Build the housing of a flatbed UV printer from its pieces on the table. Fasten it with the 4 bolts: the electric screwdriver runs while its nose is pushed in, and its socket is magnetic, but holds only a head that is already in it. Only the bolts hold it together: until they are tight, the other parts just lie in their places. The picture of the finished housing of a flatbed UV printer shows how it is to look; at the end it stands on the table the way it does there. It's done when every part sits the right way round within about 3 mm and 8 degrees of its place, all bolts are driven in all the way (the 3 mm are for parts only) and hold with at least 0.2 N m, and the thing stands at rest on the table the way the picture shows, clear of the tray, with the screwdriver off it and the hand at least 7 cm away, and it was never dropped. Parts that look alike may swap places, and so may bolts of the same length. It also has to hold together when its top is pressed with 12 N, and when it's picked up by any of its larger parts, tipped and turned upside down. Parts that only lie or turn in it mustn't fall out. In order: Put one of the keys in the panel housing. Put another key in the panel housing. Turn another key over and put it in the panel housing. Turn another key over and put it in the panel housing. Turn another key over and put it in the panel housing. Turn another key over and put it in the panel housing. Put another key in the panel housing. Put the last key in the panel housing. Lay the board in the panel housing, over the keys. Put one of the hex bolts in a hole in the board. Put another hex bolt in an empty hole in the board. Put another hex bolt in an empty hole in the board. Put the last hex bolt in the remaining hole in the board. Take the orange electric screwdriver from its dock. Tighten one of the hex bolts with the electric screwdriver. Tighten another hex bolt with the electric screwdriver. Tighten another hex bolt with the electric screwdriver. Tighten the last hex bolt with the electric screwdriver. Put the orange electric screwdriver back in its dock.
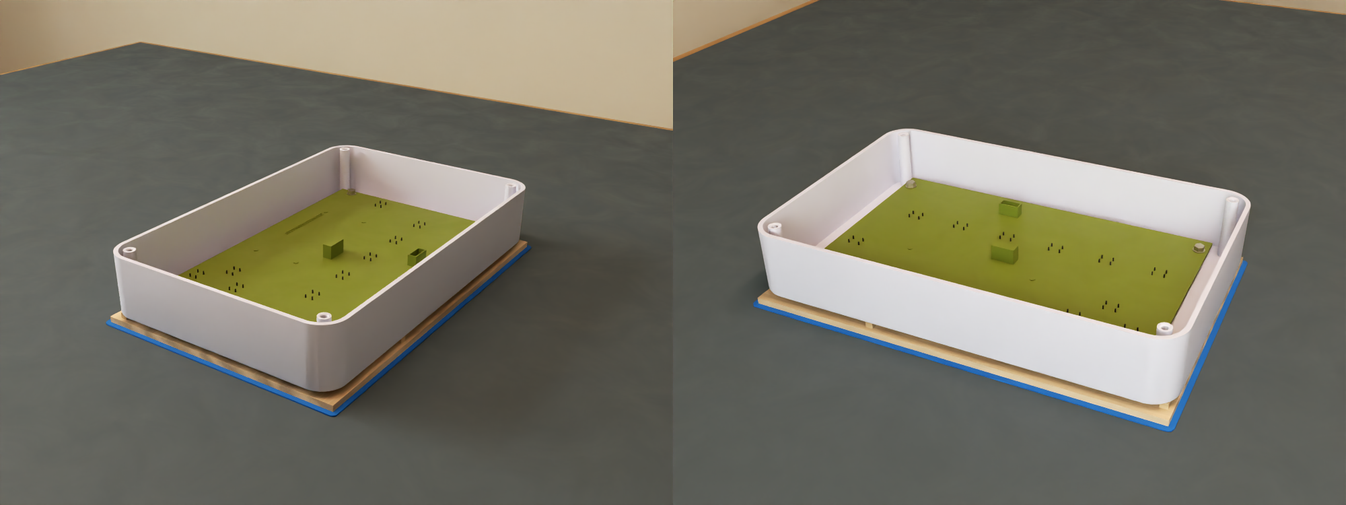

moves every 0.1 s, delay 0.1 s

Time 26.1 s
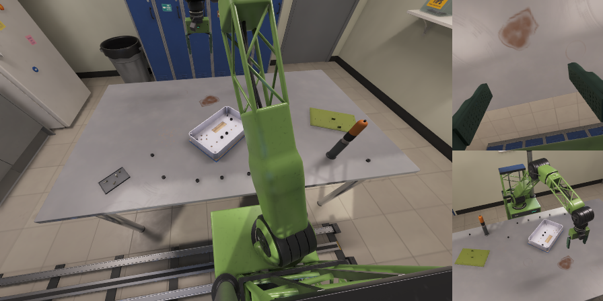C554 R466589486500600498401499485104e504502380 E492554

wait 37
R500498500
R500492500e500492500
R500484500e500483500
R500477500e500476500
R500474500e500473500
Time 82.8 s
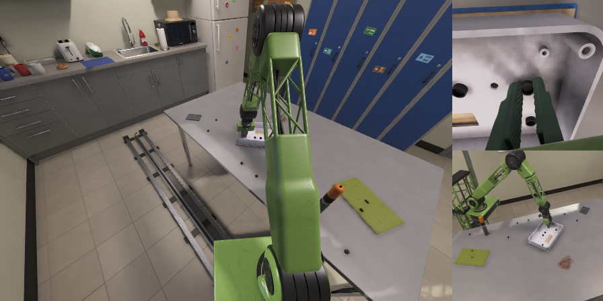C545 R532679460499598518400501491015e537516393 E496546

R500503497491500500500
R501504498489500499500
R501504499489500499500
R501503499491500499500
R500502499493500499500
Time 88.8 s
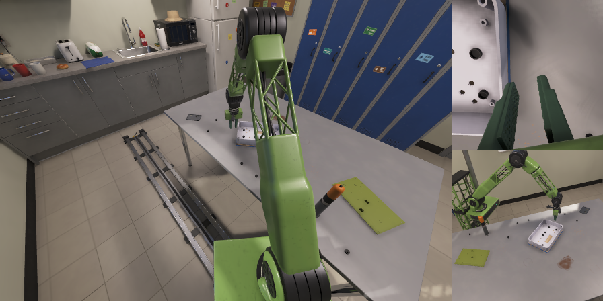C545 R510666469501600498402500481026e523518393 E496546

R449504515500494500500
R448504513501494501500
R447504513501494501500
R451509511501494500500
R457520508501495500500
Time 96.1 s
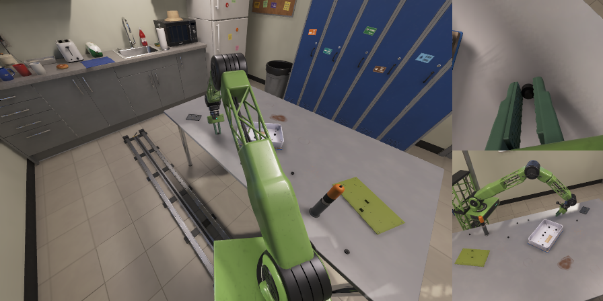C545 R489676460517580443405499470016e502550409 E496546

R519502479481502494500
R519502479482502495500
R519503480482502495500
R517505481483502495500
R512507483485501496500
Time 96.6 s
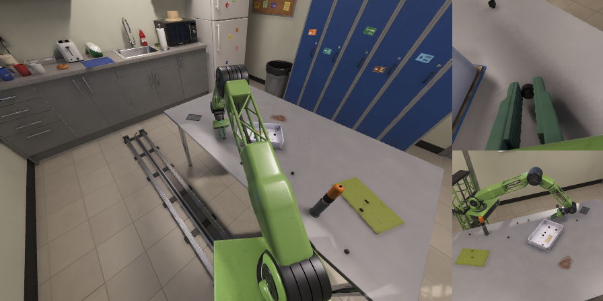C545 R498676450521558421404499474016e506562417 E496546

R508504489490501498500
R504502495495500499500
R502501498
R500501499500500499514
R500500500500500500510
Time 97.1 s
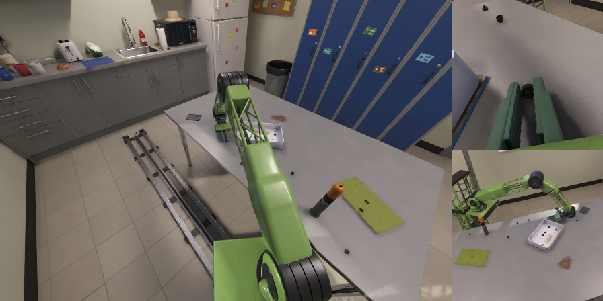C545 R502678445522544413403499475016e508569420 E496546

R500500500500500500500
hold
hold
hold
hold
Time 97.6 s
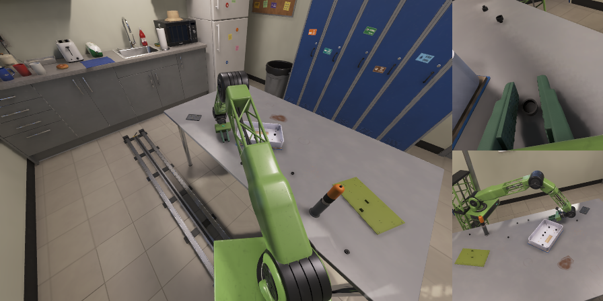C545 R502678445522544413403499475026e507569420 E496546

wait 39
R500500500501500500500
R500500501503500501500
R499500502508500502500
R499501504513500503500
R499501504516500504500
R499502505518500505500
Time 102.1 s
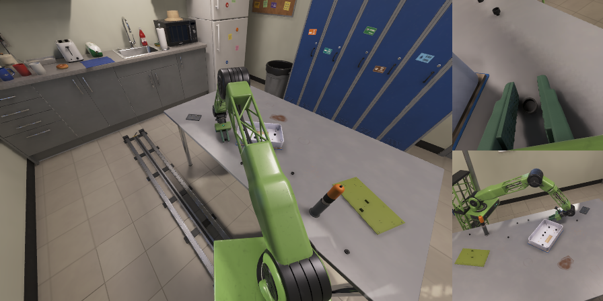C545 R502679446521554418403500475026e508563417 E496546

R499501506519500505500
R499501506519500505500
R499502506519500505500
R498501506519500505500
R498500506520499505500
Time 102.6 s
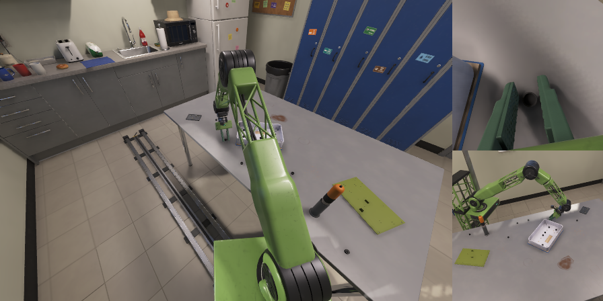C545 R501680448515579440403500475026e510545409 E496546

R498500506519499505500
R498500506519500505500
R498501506519500505500
R498500506519500505500
R498500506519500505500
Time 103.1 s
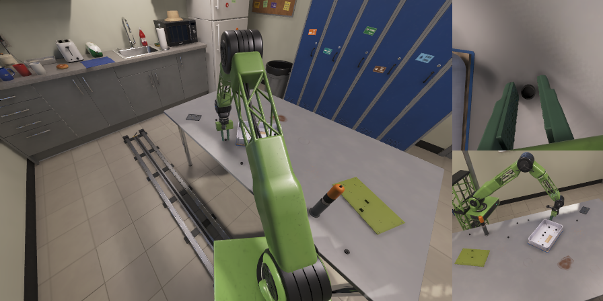C545 R500681451508595471403500474026e512530399 E496546

R499502505517500505500
R499503504514500504500
R500503503509500503500
R500502501
R500501501501500500500
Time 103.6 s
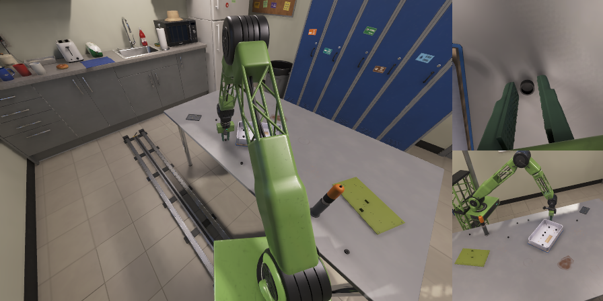C545 R500682453501600498403500474026e514522394 E496546

hold
R500500500500500500482
hold
hold
hold
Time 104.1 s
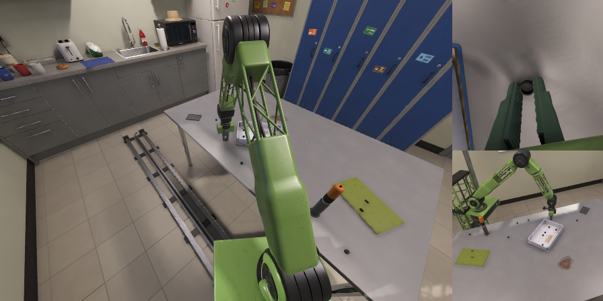C545 R500682453500600499403500474016e514522394 E496546

hold
hold
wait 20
R500498500
R500495501
R504487504501503500500
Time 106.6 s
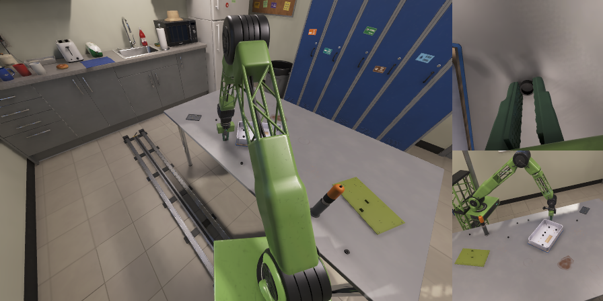C545 R500682453500600499403500474016e514522393 E496546

R509478509502507500500
R517470516503511501500
R524467522504514501500
R529469524504516500500
R530474525504517500500
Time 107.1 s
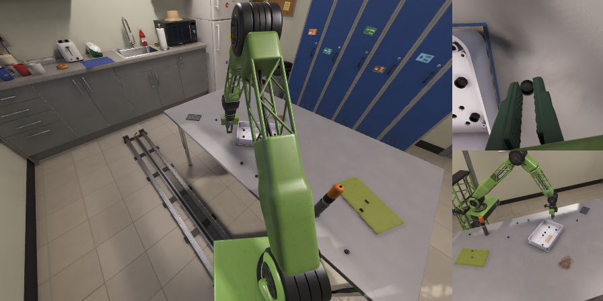C545 R508668461500600503400500492016e521515389 E496546

R531484526505517500500
R532492525505517499500
R532501523505517499500
R532510522505517499500
R533521521505517498500
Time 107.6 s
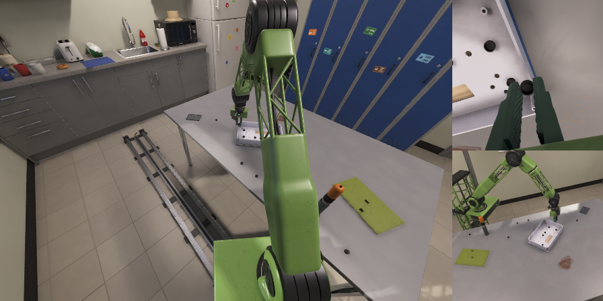C545 R525663474503599511403500524016e531514390 E496546

R533529519504516498500
R529529516504514499500
R523523513503511499500
R514513508502507499500
R506509504
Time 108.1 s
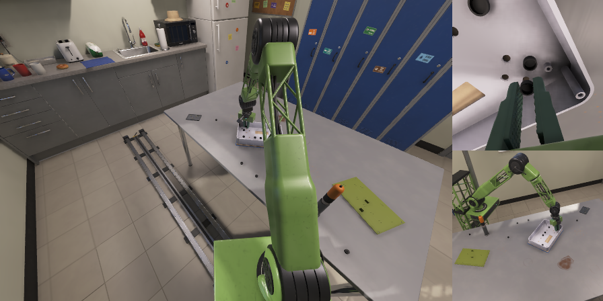C545 R539676482508598516412500547016e538524399 E496546

R501504501
hold
hold
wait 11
R500501500
R500502501
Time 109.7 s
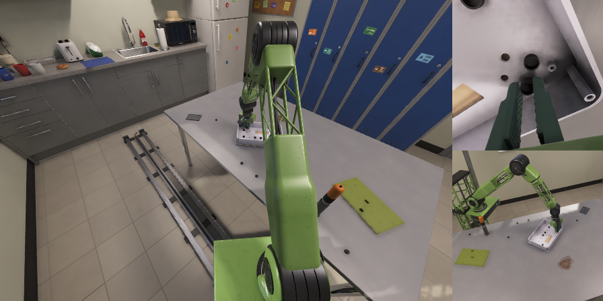C545 R540678483509598516413500548016e538526400 E496546

R500503501500500499500
R500504501
R499504500
R499503499
R499502498
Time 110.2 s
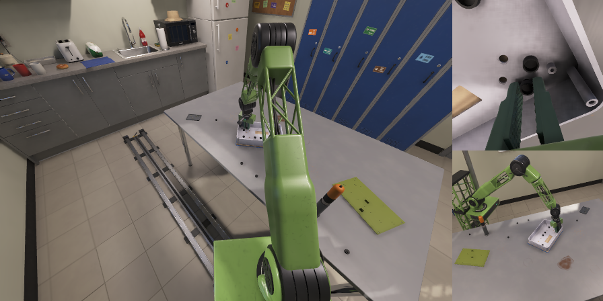C545 R540679483510598516413501548016e538527401 E496546

R499503498499500501500
R499503499497500502500
R500503498494500503500
R500504498491500504500
R501505499491500505500
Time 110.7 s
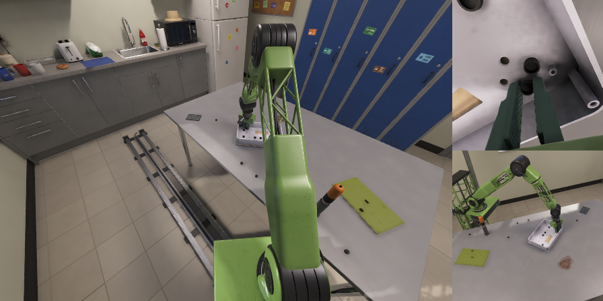C545 R540679483507599512413501548016e539528402 E496546

R501505500492500505500
R500504499493500504500
R499503499495500503500
hold
hold
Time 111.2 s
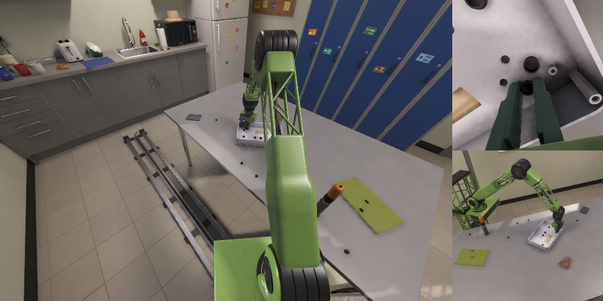C545 R540680482500600499412500548016e542532405 E496546

hold
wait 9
R500502500500500500514
R500502500500500500506
hold
hold
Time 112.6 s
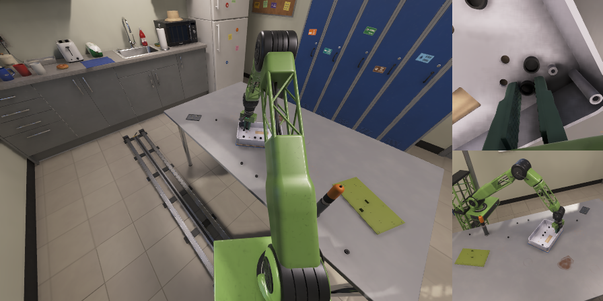C545 R540680482499600498412500548023e542532405 E496546

hold
hold
hold
hold
hold
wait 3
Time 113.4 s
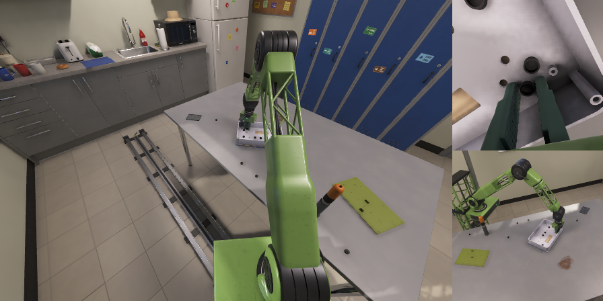C545 R540680482499600498412500548022e542532405 E496546

hold
hold
hold
hold
hold
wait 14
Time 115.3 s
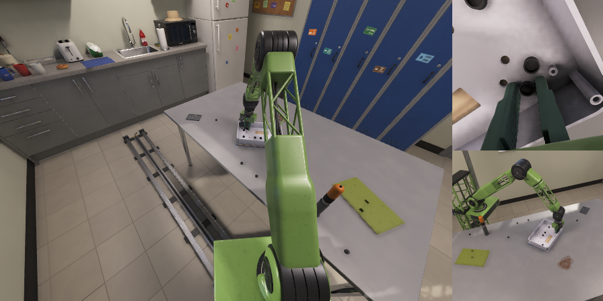C545 R540680482499600498412500548022e542532405 E496546

R500499500
R500494500
R499482501
R496465504500498500500
R488460510499495500503
R476469518500490500500
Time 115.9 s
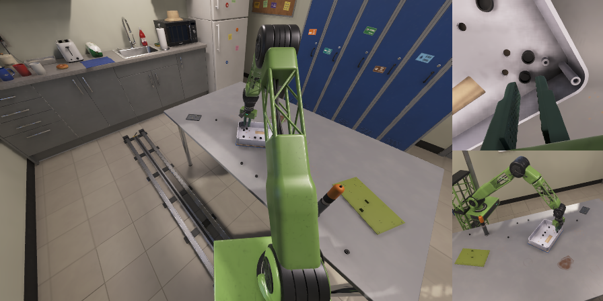C545 R539673483499600498412500547022e542528402 E496546

R466484524500486500500
R459493527500483499500
R455497529500482499500
R454500529500482500500
R455501527500483500500
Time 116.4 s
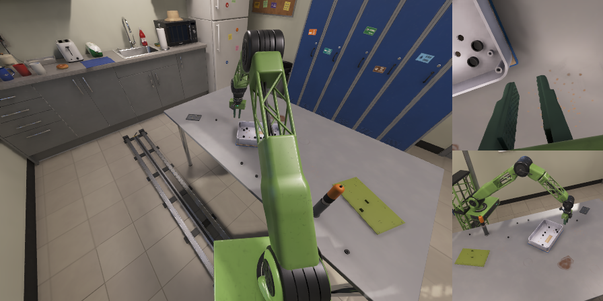C545 R519663497500600498402501520025e531531404 E496546

R453501526501483500500
R452501525501482500500
R451500524501482501500
R453508521500484501500
R459522518500486500500
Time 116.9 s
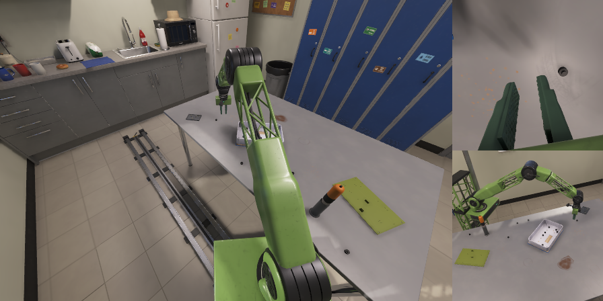C545 R493663510500600499401500487025e516545410 E496546

R468531514501489500500
R480526509501493500500
R490513504
R496505502500499500500
hold
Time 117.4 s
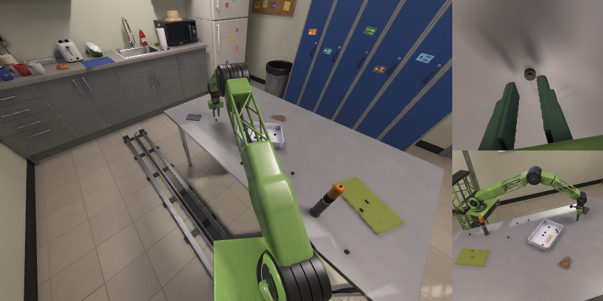C545 R481674516501600499404501474025e507560416 E496546

hold
hold
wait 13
R500503499
R500506499
R500510498500500501500
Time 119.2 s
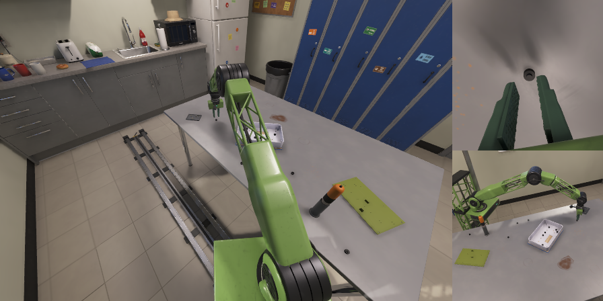C545 R481675516501600499404501473025e507560416 E496546

R499514498
R499514499
R499511499
R500507499
R500507499
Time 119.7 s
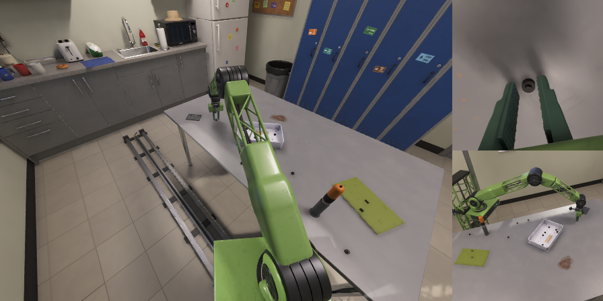C545 R481681515500600499404500473025e506563417 E496546

R500507500
R500504500
hold
R500501500500499500483
hold
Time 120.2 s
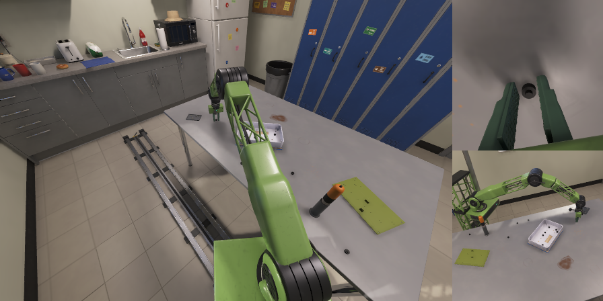C545 R481683515500600499404500473025e506564417 E496546

hold
hold
hold
hold
hold
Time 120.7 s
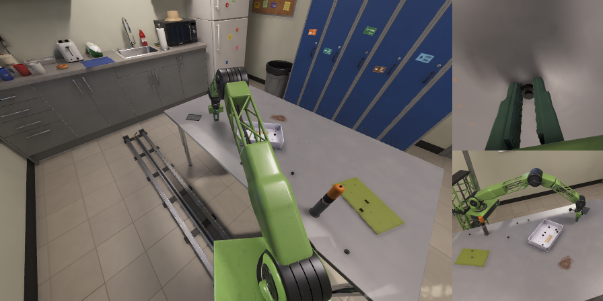C545 R481684515500600499404500473016e506564417 E496546

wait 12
R500495499
R501484496499500500500
R503477489496501499500
R509480479490501497500
R513488469486501496500
R516496462483501496500
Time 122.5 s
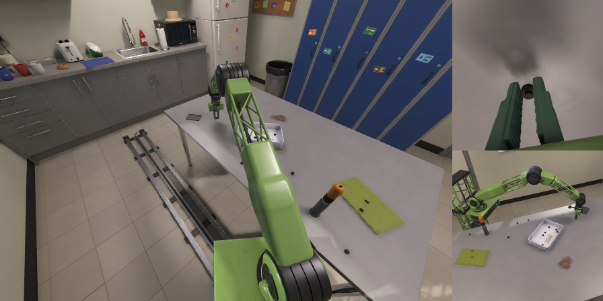C545 R483676510502600493404500473016e507559416 E496546

R517500459481501495500
R518503458480501495500
R518503457480501495500
R518501457481501495500
R518501458481501495500
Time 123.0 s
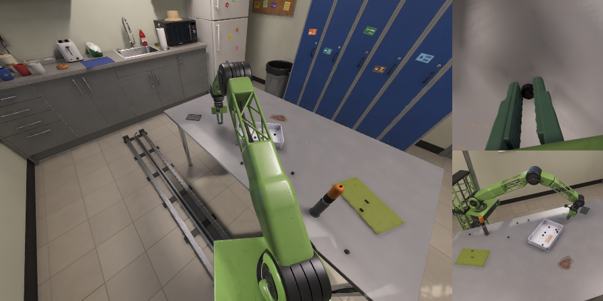C545 R491675489509592462403499475016e509559416 E496546

R518502458480500496500
R518502459480500496500
R517502459480501495500
R516501459481501495500
R515503459481501495500
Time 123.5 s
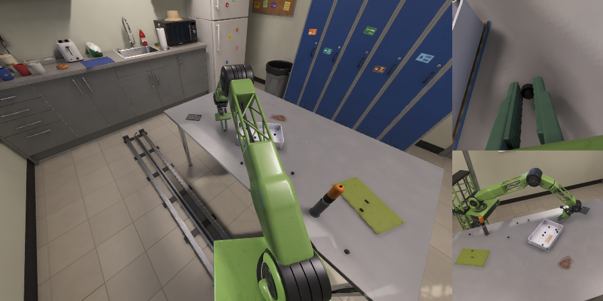C545 R500676467515573433403499477016e511562418 E496546

R514504460481501496500
R512505464483501496500
R510505471486501497500
R507503482491500498500
R504502492495500499500
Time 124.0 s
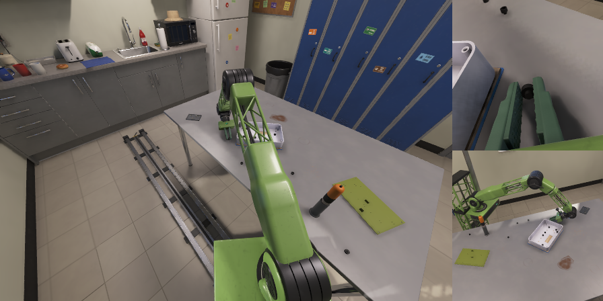C545 R507678448518549414402499479016e513567420 E496546

R501501497
R500501499500500500514
R500500500500500500510
hold
hold
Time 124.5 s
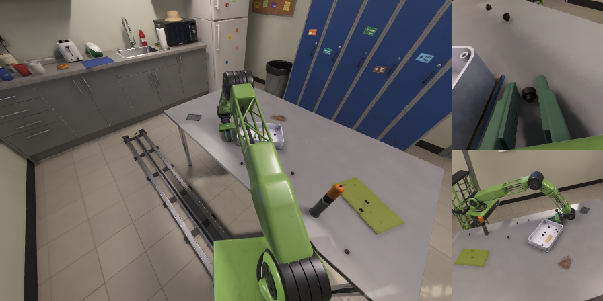C545 R508678446519545413402499479026e513568421 E496546

hold
hold
hold
hold
hold
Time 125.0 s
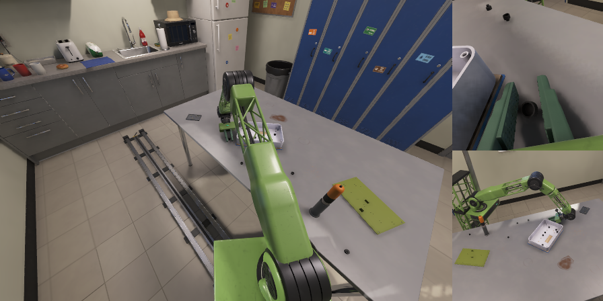C545 R508678446519545412402499479026e513568421 E496546

hold
hold
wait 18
R500500500501500500500
R500500500503500501500
R500501501507500502500
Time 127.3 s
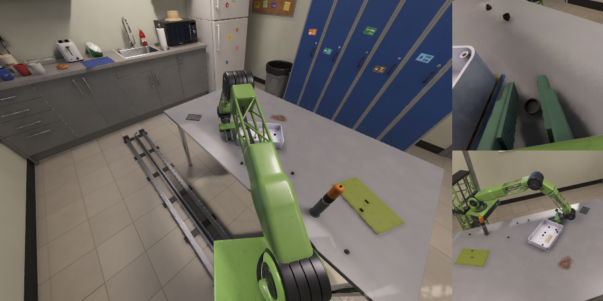C545 R508678446519545413402499479026e513568421 E496546

R499501503511500503500
R499501504515500503500
R498502505518500504500
R498501506519500504500
R499501506520500504500
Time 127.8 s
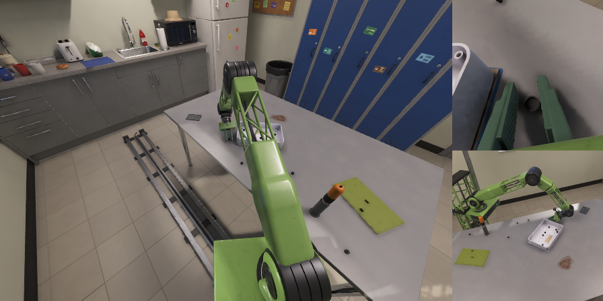C545 R508679447516563424402499478026e514556416 E496546

R499502505520500504500
R498501505519500505500
R498501506519499505500
R499500506519500504500
R498500506520500504500
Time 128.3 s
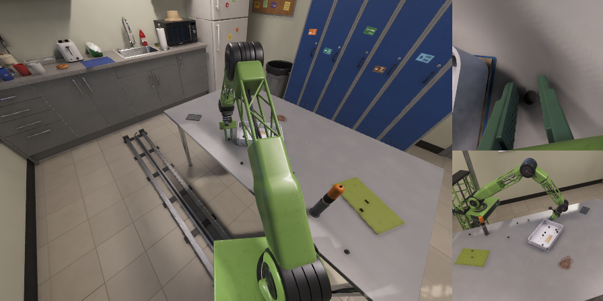C545 R507680450510586451403499478026e516539406 E496546

R498501507519500504500
R498500506519500504500
R498500506519500505500
R498500505518500504500
R499502504515500503500
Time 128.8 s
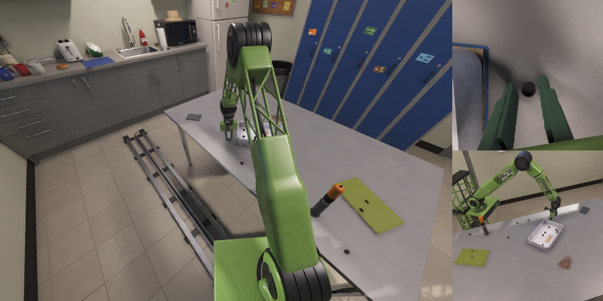C545 R506681453503599483403499478026e518525397 E496546

R499503503510500502500
R499503501
R499502501502500501500
hold
hold
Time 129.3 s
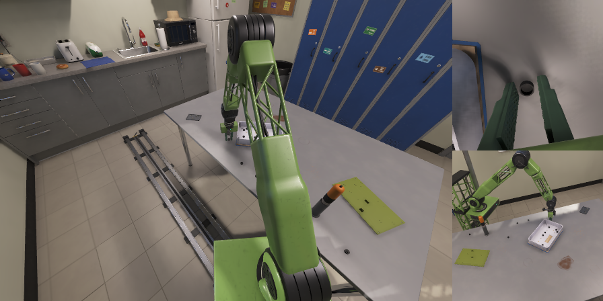C545 R506682454500600499402500478026e518521394 E496546

R500500500500500500482
hold
hold
hold
hold
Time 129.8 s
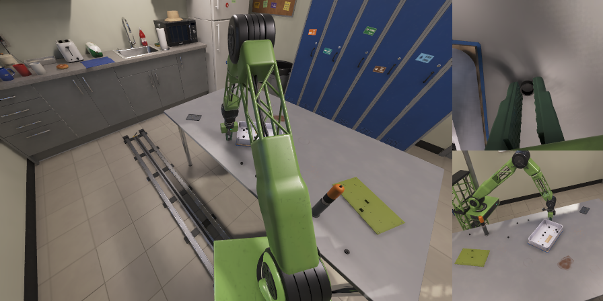C545 R506682454500600500402499478016e519521394 E496546

hold
hold
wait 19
R500495500
R500489501
R506473505
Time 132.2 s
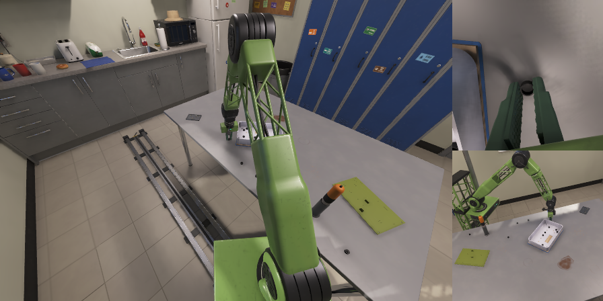C545 R506681454500600499402499478015e519521394 E496546

R513460510501501500500
R524458517503502500500
R533466524505503501500
R541481528506504501500
R545492528507505501500
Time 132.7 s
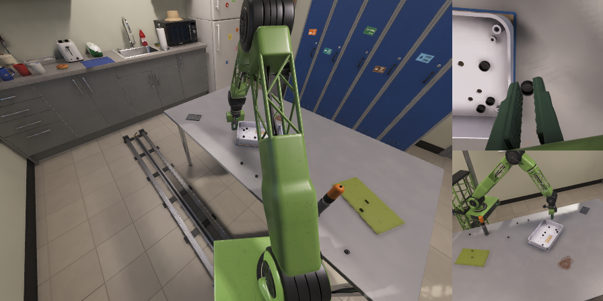C545 R517663463499600505402500481015e527511387 E496546

R545508527507504500500
R544519524507504500500
R539529521506503500500
R533534517505503500500
R522528511
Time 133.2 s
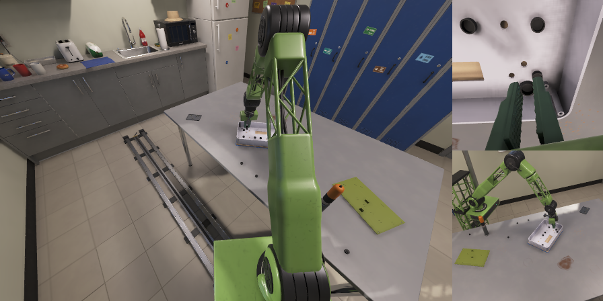C545 R540671475498599516401500488015e541516393 E496546

R510516505502501500500
R503506502
R501504501
hold
hold
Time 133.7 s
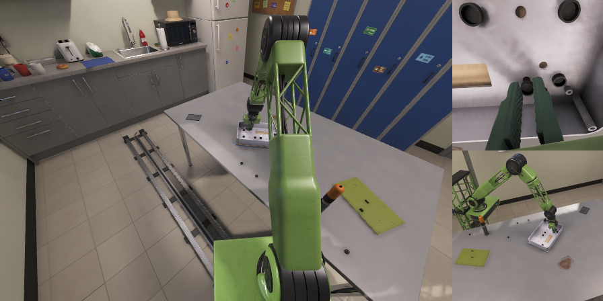C545 R544678478499598518401501490015e545522398 E496546

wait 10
R500501499
hold
R500502499501500500500
R500503499
R500504499
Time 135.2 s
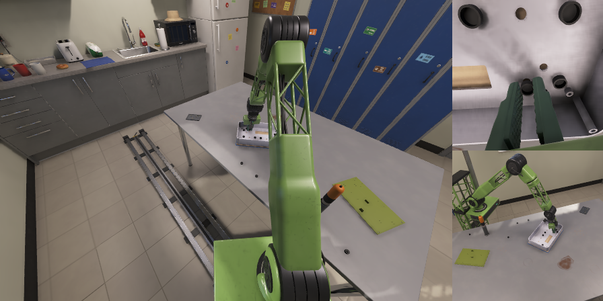C545 R544678477499598519401501490015e545522398 E496546

R500503499
R500502499
R500502498499500500500
R500502498496500500500
R500503497492500500500
